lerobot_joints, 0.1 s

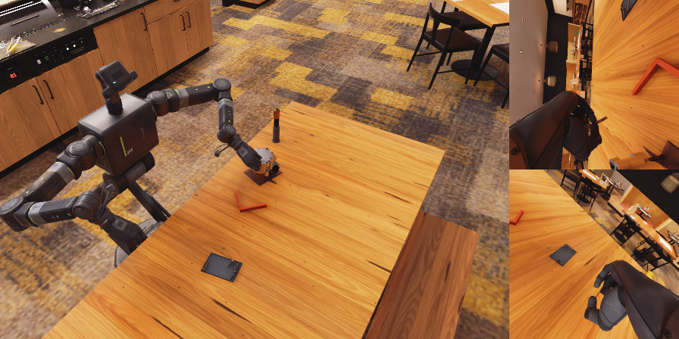R joints 82 82 -61 108 92 -72 11, 443 -373 291, -5 8 -100, 95 30 -2, 8, tips 17 30 107, 18 63 107, 6 43 74, -10 40 66, -21 39 60. L joints 84 64 -94 117 24 -54 26, 544 295 174, 48 46 -74, -77 63 -10, 0, tips 18 -37 106, 19 -52 108, 7 -45 63, -10 -43 56, -22 -41 51. Torso joints 277. Base. Camera 1263 -829 1383, -41 62 -67, 84 54 -2
{"right_j1.pos": 82.4, "right_j2.pos": 81.7, "right_j3.pos": -61.4, "right_j4.pos": 108.2, "right_j5.pos": 92.5, "right_j6.pos": -71.8, "right_j7.pos": 11.1, "right_grip.pos": 8, "right_thumb_x.pos": 17.3, "right_thumb_y.pos": 30.2, "right_thumb_z.pos": 106.6, "right_index_x.pos": 18.0, "right_index_y.pos": 63.4, "right_index_z.pos": 107.3, "right_middle_x.pos": 6.4, "right_middle_y.pos": 43.3, "right_middle_z.pos": 74.3, "right_ring_x.pos": -9.7, "right_ring_y.pos": 40.2, "right_ring_z.pos": 66.2, "right_little_x.pos": -21.0, "right_little_y.pos": 39.0, "right_little_z.pos": 59.5, "left_j1.pos": 84.1, "left_j2.pos": 64.2, "left_j3.pos": -94.2, "left_j4.pos": 117.0, "left_j5.pos": 24.5, "left_j6.pos": -54.2, "left_j7.pos": 25.5, "left_grip.pos": 0, "left_thumb_x.pos": 17.8, "left_thumb_y.pos": -37.2, "left_thumb_z.pos": 105.7, "left_index_x.pos": 19.3, "left_index_y.pos": -52.2, "left_index_z.pos": 107.9, "left_middle_x.pos": 6.7, "left_middle_y.pos": -44.8, "left_middle_z.pos": 62.8, "left_ring_x.pos": -10.2, "left_ring_y.pos": -42.8, "left_ring_z.pos": 55.8, "left_little_x.pos": -21.6, "left_little_y.pos": -41.4, "left_little_z.pos": 51.1, "t1.pos": 277.4, "forward.pos": 0.0, "left.pos": 0.0, "turn_left.pos": 0.0}

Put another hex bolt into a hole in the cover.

{"right_j1.pos": 82.5, "right_j2.pos": 84.7, "right_j3.pos": -60.5, "right_j4.pos": 108.1, "right_j5.pos": 92.9, "right_j6.pos": -71.6, "right_j7.pos": 4.3, "right_grip.pos": 9, "right_thumb_x.pos": 17.4, "right_thumb_y.pos": 29.7, "right_thumb_z.pos": 107.1, "right_index_x.pos": 18.0, "right_index_y.pos": 63.3, "right_index_z.pos": 107.2, "right_middle_x.pos": 6.3, "right_middle_y.pos": 43.4, "right_middle_z.pos": 74.5, "right_ring_x.pos": -9.8, "right_ring_y.pos": 40.3, "right_ring_z.pos": 66.3, "right_little_x.pos": -21.5, "right_little_y.pos": 39.7, "right_little_z.pos": 59.2, "left_j1.pos": 85.3, "left_j2.pos": 70.1, "left_j3.pos": -94.7, "left_j4.pos": 116.0, "left_j5.pos": 26.8, "left_j6.pos": -50.7, "left_j7.pos": 17.5, "left_grip.pos": 0, "left_thumb_x.pos": 17.7, "left_thumb_y.pos": -40.9, "left_thumb_z.pos": 104.1, "left_index_x.pos": 19.9, "left_index_y.pos": -48.1, "left_index_z.pos": 105.6, "left_middle_x.pos": 6.7, "left_middle_y.pos": -44.6, "left_middle_z.pos": 63.1, "left_ring_x.pos": -10.3, "left_ring_y.pos": -43.0, "left_ring_z.pos": 55.3, "left_little_x.pos": -20.9, "left_little_y.pos": -40.5, "left_little_z.pos": 51.9, "t1.pos": 277.4, "forward.pos": 0.0, "left.pos": -0.1, "turn_left.pos": 0.0}
